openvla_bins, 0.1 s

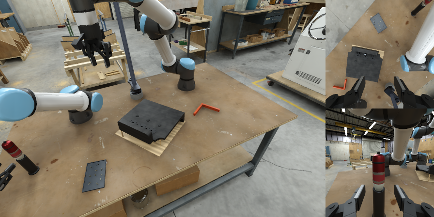R -660 244 668, 10 -63 77, 99 2 -11, 62. L -266 -198 688, 5 77 63, -94 -18 30, 62. Camera 724, -5 -78 -63

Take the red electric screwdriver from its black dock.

128 126 130 128 128 128 186 128 128 128 128 128 128 186
